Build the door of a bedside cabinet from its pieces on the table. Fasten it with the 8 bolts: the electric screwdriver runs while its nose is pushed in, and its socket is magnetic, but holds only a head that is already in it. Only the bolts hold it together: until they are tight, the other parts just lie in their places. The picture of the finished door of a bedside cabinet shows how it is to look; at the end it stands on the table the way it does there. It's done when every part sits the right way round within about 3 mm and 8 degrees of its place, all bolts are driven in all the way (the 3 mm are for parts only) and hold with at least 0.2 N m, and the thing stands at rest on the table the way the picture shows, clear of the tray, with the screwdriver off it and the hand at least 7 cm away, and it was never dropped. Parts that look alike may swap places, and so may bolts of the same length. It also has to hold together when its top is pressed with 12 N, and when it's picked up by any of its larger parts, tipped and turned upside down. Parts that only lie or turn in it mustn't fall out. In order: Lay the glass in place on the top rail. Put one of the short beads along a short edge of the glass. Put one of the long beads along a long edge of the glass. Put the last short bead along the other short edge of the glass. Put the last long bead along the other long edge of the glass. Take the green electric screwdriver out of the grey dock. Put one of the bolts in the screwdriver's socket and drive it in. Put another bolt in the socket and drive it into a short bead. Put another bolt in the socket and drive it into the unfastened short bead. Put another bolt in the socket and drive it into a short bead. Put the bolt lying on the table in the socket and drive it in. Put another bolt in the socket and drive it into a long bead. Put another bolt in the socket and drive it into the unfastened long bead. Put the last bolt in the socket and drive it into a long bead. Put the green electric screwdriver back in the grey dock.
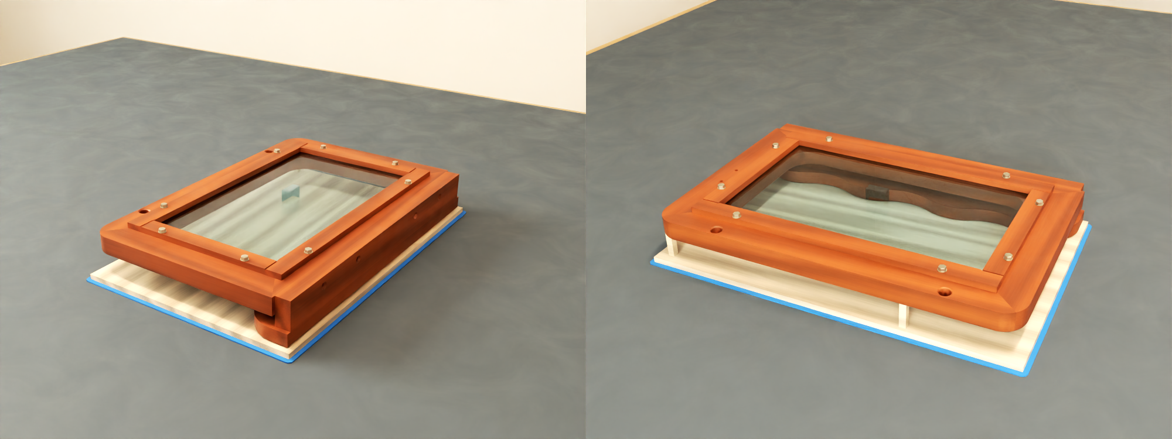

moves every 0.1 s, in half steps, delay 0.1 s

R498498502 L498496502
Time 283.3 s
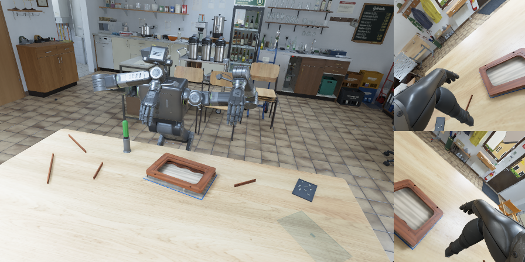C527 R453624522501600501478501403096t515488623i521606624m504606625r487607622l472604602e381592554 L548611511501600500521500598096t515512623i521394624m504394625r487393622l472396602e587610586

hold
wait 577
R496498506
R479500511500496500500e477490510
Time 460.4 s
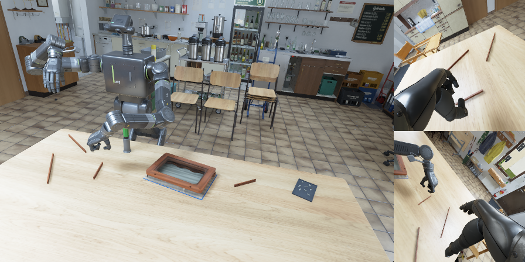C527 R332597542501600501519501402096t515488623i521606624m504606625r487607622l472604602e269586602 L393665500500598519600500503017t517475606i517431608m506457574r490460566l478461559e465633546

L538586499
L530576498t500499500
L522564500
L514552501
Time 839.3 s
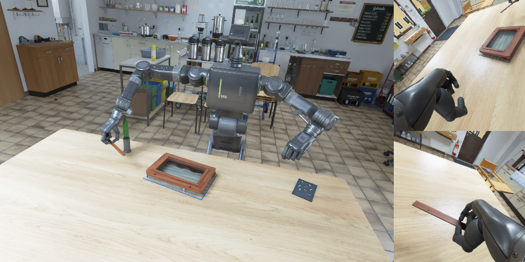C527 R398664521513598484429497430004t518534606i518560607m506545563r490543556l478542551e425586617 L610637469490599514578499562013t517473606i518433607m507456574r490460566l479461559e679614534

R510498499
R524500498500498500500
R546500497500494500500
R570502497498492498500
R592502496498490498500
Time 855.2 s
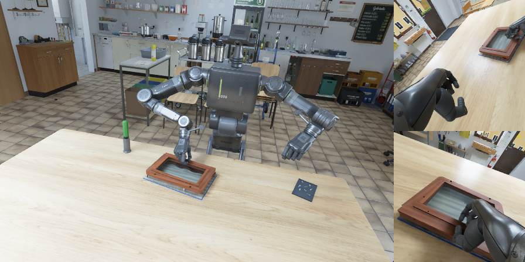C527 R500683514530595487459500409004t518534606i518560607m506545563r490543556l478542551e433621588 L610638469490599514578499562013t517473606i518433607m507456574r490460566l479461559e679614534

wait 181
Rt500504499i500497499
Rt500499500i500499500
Ri500501500
Rt500498500i500502500
Rt500498500
hold
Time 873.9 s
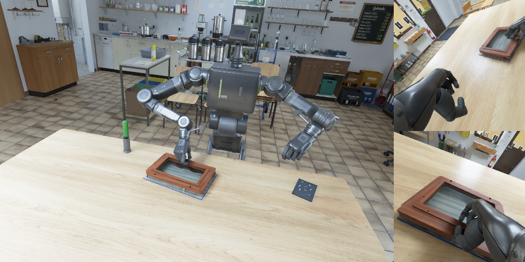C527 R500684514530595487459500409006t518532605i518561607m506545563r490543556l478542551e433621588 L610638469490599514578499562013t517473606i518433607m507456574r490460566l479461559e679614534

R500498500t499494502i499506500m500500501r500500501l500500501
Rt499493502i499507500m500499505r500498504l500499504
Rt499492502m500498507r500499504l500499503
Rt500492501i500502500m500499508r500497507l501498506
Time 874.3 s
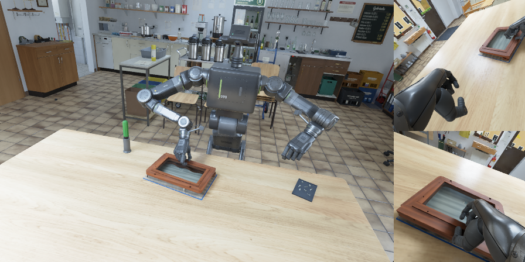C527 R500684514529595487459500409011t517530606i517568607m506544567r490542559l478541554e433621587 L610638469490599514578499562013t517473606i518433607m507456574r490460566l479461559e679614534

R502490504m500500506r500499506l501498505
R504476506t499492501i500499500r500499505l500499504e494486496
R502460504t500496501m500500502r500500503l500500502
R502450500t500502500
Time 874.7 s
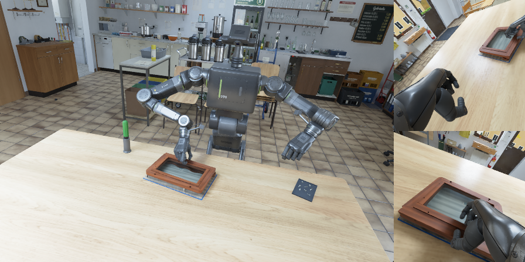C527 R500680514530595487459500409019t517522607i517567607m506543573r490540565l479539559e432619587 L610637469490599514578499562013t517473606i518433607m507456574r490460566l479461559e679614534

R500454500t500504500m500500501
R500464500
R498478500t500502500
R500488500
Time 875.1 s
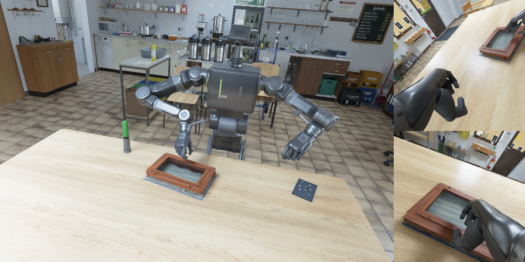C527 R500673514529595487459500409015t517526607i517567607m506543574r490540566l479539559e431617586 L610638469490599514578499562013t517473606i518433607m507456574r490460566l479461559e679614534

hold
R500498500
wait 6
Rt502501500
Rt517510503i501504500m499502507r500500503l500500501
Rt538526499i502508499m499508515r499502511l499500506
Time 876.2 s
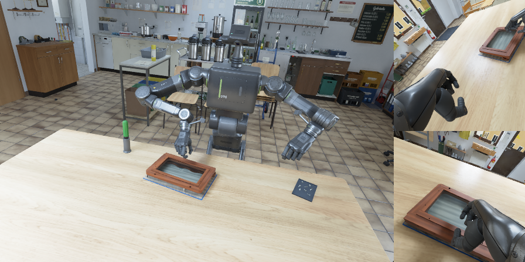C527 R500672514530595487459500409014t518527607i517567607m506543574r490540566l479539559e431617586 L610638469490599514578499562013t517473606i518433607m507456574r490460566l479461559e679614534

Rt546543488i504509498m498525530r498516529l495506517
Rt533554474i503508498m499536529r497531534l491518526
Rt511547472i503506499r498531526l492526522
Rt502527480i502504499l494521513
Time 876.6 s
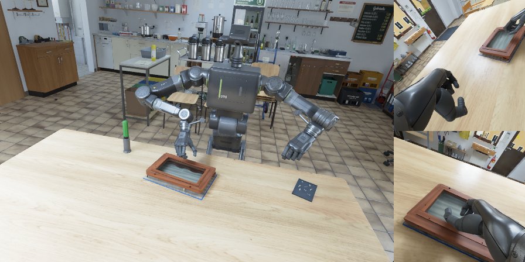C527 R500672514530595487459500409000t570575593i521577605m504571607r488560599l476550581e431617586 L610638469490599514578499562013t517473606i518433607m507456574r490460566l479461559e679614534

Rt495512491m500508502r499511504l495510505
Rt496504498i501501500m500504501r500507501l498506503
Rt496502501
Rt498501500
